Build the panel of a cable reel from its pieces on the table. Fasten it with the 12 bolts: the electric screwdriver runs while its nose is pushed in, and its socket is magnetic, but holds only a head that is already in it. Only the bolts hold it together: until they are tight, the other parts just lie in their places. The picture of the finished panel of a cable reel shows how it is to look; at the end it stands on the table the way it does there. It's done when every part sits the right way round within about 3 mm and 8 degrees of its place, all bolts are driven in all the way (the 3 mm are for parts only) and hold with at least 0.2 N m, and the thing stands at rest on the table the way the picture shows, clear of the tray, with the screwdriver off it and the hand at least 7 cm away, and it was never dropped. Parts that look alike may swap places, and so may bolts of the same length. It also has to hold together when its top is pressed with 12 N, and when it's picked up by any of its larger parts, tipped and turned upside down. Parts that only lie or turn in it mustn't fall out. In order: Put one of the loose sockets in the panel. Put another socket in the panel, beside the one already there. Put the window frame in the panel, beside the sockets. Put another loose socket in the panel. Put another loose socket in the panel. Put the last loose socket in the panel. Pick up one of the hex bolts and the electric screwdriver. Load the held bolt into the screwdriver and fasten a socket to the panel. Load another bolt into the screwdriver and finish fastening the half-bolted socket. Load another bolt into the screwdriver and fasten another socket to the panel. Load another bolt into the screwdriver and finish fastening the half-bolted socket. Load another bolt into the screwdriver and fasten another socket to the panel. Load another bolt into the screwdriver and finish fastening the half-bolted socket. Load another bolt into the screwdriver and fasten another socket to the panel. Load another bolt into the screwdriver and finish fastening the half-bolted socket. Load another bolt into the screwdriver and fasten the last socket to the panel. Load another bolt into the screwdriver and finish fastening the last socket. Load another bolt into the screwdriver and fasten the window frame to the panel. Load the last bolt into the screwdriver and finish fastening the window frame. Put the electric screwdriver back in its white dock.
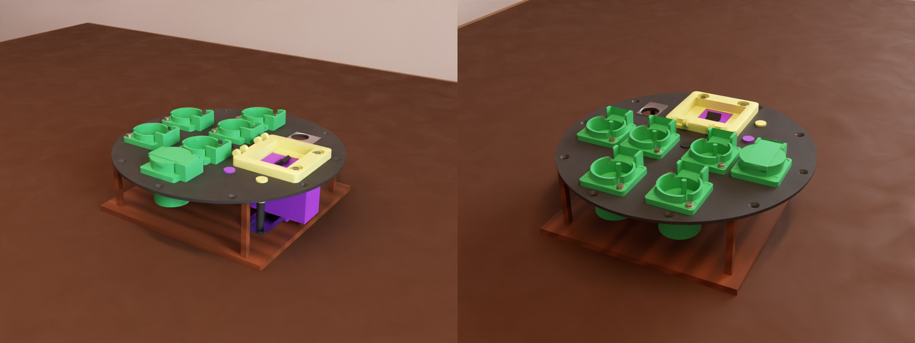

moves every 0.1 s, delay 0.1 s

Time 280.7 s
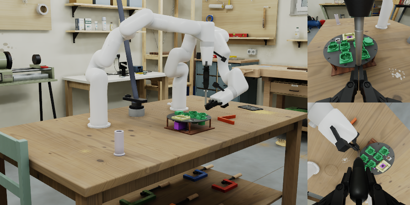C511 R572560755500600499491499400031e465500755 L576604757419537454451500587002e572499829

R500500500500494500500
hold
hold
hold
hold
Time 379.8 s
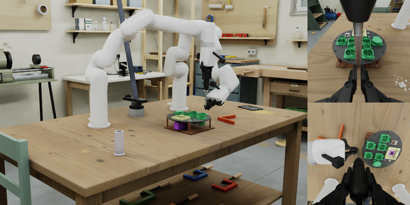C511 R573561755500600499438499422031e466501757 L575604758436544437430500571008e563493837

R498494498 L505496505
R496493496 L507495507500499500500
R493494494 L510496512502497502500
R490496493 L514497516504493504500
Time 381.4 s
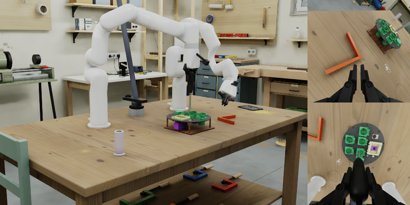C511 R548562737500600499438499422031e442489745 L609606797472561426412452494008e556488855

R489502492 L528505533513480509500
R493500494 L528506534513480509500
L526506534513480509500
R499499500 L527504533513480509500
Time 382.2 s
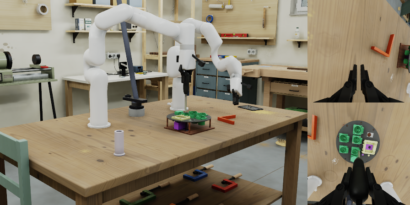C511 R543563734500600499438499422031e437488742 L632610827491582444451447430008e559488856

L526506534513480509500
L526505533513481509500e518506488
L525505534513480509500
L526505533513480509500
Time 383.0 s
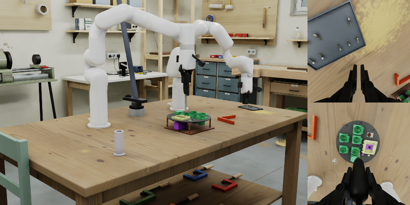C511 R543563734500600499438499422031e437488742 L654615856491596474515475404008e575495847

L521504528511483508500
L517503523509486506500
L512502519507490504500
L508502511504494503500
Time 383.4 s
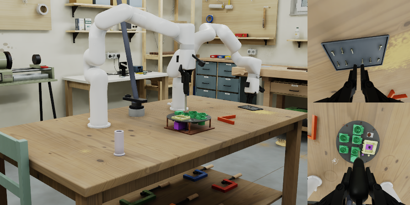C511 R543563734500600499438499422031e437488742 L663616868484598487542495409008e587503843

L504502505502497502500
hold
hold
hold
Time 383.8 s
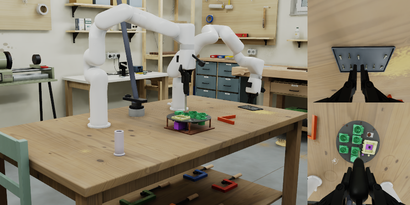C511 R543563734500600499438499422031e437488742 L666617872481598490547500412008e590506842

hold
hold
hold
hold
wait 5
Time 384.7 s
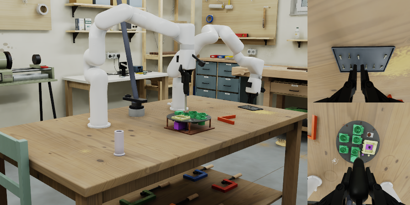C511 R543563734500600499438499422031e437488742 L665617872482598490547499412008e590506842

hold
hold
hold
hold
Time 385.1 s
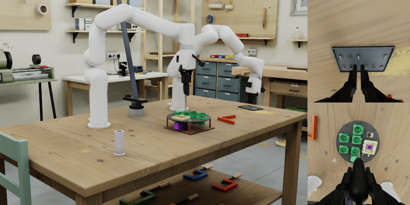C511 R543563734500600499438499422031e437488742 L665617872482598490547499412008e590506842

hold
hold
hold
hold
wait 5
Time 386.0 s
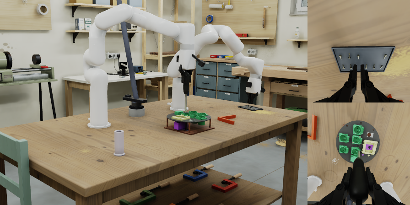C511 R543563734500600499438499422031e437488742 L665617872482598490547499412008e590506842

hold
hold
hold
hold
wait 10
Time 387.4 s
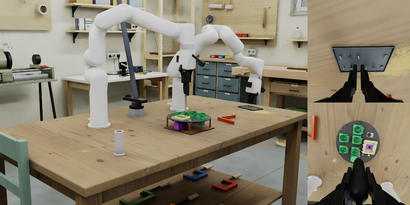C511 R543563734500600499438499422031e437488742 L665617872482598490547499412008e590506842

hold
hold
hold
hold
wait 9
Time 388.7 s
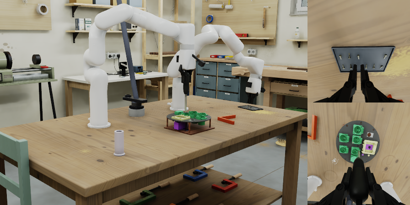C511 R543563734500600499438499422031e437488742 L665617872482598490547499412008e590506842

hold
hold
hold
hold
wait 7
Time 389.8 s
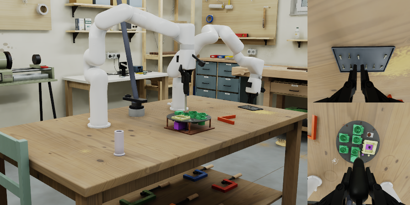C511 R543563734500600499438499422031e437488742 L665617872482598490547499412008e590506842

hold
hold
hold
hold
hold
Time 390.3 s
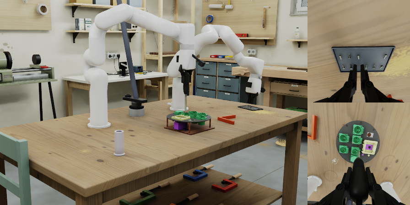C511 R543563734500600499438499422031e437488742 L665617872482598490547499412008e590506842

hold
hold
hold
hold
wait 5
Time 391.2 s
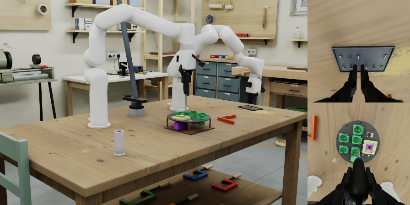C511 R543563734500600499438499422031e437488742 L665617872482598490547499412008e590506842

hold
hold
hold
hold
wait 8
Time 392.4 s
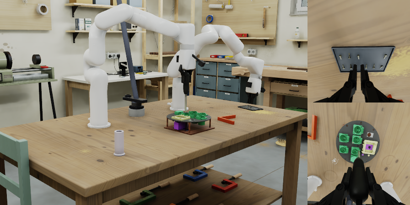C511 R543563734500600499438499422031e437488742 L665617872482598490547499412008e590506842

hold
hold
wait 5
R500500500 L500501500
R501503499 L500503500500499500500
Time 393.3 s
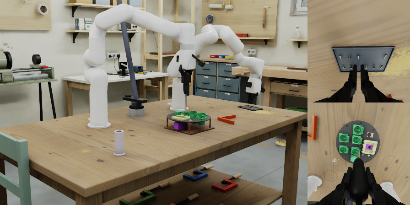C511 R543563734500600499438499422031e437488742 L665617872482598490547499412008e590506842

R502507498 L500507500
R502508497 L500510500500498500500
R502507498 L500512500
R502505499 L500511501
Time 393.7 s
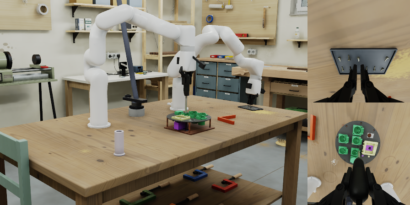C511 R543566733499600499438498422031e438488743 L665619872482598489549499413008e591507842

R501505500 L500508500
L500505500
R500501500 L500504499
hold
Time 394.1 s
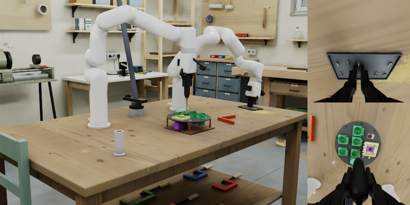C511 R544568733500600499438499422031e439488743 L666623872482598489549499413008e592508841

R500500500 L500501500
L500501500500500500492
R500499500499500500500
R500499500
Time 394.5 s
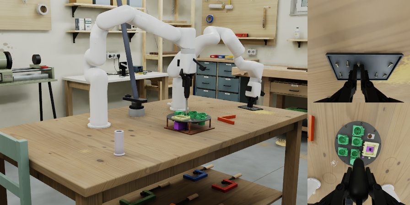C511 R544569733500600499438499422031e439488743 L665623872482598489549500413006e593509841

hold
hold
hold
hold
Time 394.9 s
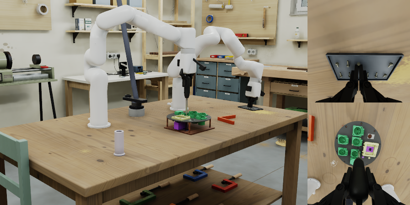C511 R544569733500600498438498422031e439488743 L665623872482598489549500413002e593509841

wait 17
L500500500
R500500500 L500497500
R500501500 L499494498
R500503500 L497490495499502499500
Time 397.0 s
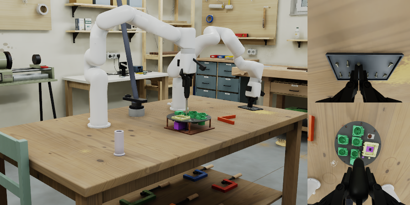C511 R544569733500600498438499422031e439488743 L665623872482598489549500413002e592508841

R500503500 L493490490496505497500
R499502500 L490489486494509495500
R499502500 L485491480492512494500
R499503500 L480493472490515492500
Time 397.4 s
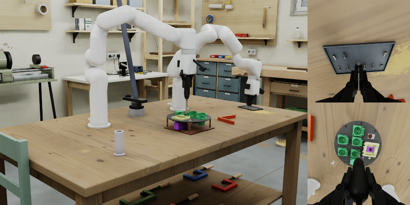C511 R544570733500600499438499422031e440488743 L662619868485598486542493410002e587503843

R500504500 L476495469488517491500
R499505500 L474495467487519491500
R499505500 L473495466487519491500
L472496464487519490500
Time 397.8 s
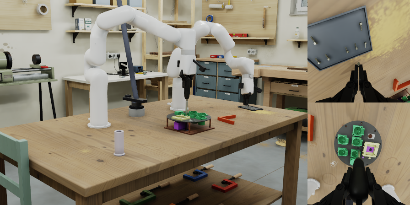C511 R544570733500600498438499422031e440488743 L653616855492596472517474405002e575495848

R500505500 L474496465487519490500
L474496466487519490500
L474496465486519491500
L474496465487519491500
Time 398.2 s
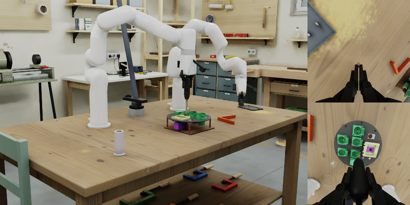C511 R544570733499600498438498422031e440488743 L641614840495590456484456412002e565490853

L474496465487519490500
L474495466487519490500
R500505500 L473495466487519491500
L474495465486519491500
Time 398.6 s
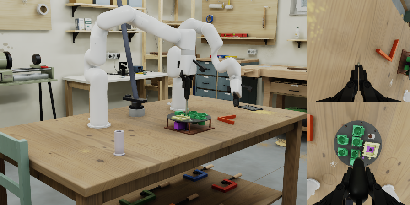C511 R544570733499600498438498422031e440488743 L630613825493581441454445430002e559489856

L474497466486520490500
L474496467487519490500
R499505500 L473495467487519491500
L472495466487519491500
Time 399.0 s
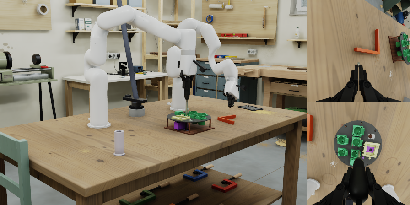C511 R544571733499600498438498422031e440488743 L619611810485569429429443458002e558488855

R499505500 L473496466487519491500
L474495466487519491500
L473495466487519490500
L472495467486519490500
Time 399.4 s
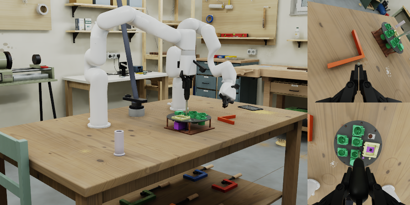C511 R544571733499600498438498422031e440488743 L607609795473558423415449492002e559489852

R499505500 L472496468487519491500
L473496467487519491500
R500505500 L473496467487519490500
R500505500 L473496469487519490500
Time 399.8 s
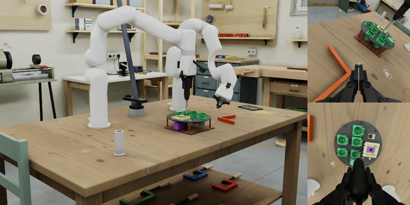C511 R544571733499600498438498422031e440488743 L595607781458548423411464526002e562490847

R499505500 L474495469487519491500
L475496469487518491500
R499505500 L475497470488517492500
L479497474490515493500e501505484
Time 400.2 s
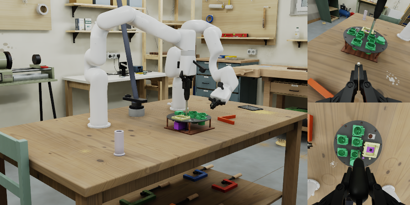C511 R544571733500600498438498422031e440488743 L583605768443540428418484556002e565492841

R499506500 L485497481493511494500
L490498487495507496500
L494499493497504498500
hold
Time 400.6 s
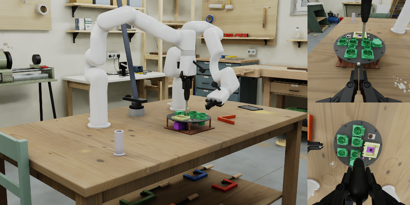C511 R544571733500600498438498422031e440488743 L576604759435538434429498570002e565494836

R499506500
L500500500500500500500
hold
hold
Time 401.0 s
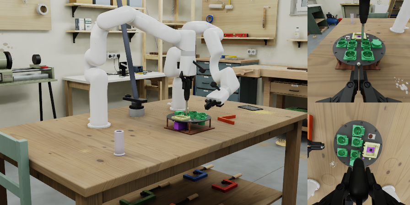C511 R544572733500600498438499422031e440488743 L575604758434537435430500571002e565494835

hold
hold
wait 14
R499504500
R499502500
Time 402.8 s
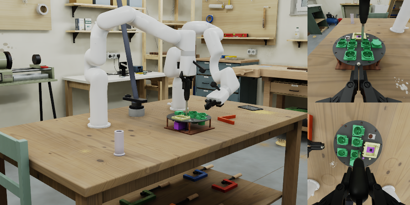C511 R544572733500600498438498422031e440488743 L575604758434537435430500571002e565494835

R499500500
R499499500
R499499500499498500500
R500499500499496500500
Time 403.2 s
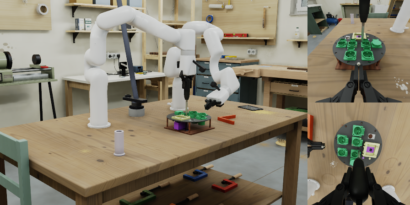C511 R544571733500600498438499422031e439488743 L575604758434537435430500571002e565494835

R500497500
R500495500
R500493500
R500491500
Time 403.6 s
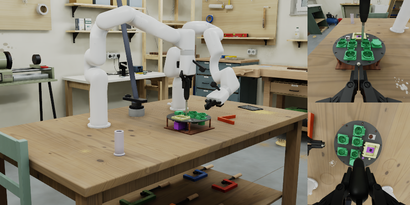C511 R544570733500600498441498420031e439488743 L575604758434537435430500571002e565494835

R499493501500499500500
R499493502
R498494502
R498496503
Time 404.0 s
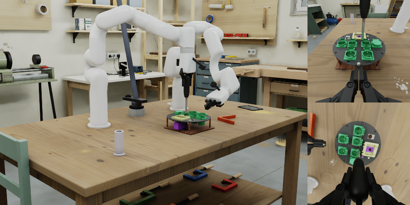C511 R543568733500600498441498419031e438488742 L575604758434537435430500571002e565494835

R498498501
hold
R500498500501500500500
R500499500
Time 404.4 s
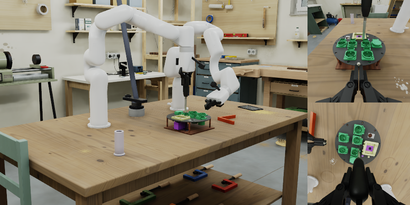C511 R543567734500600498441498419031e437488742 L575604758434537435430500571002e565494835

hold
hold
hold
hold
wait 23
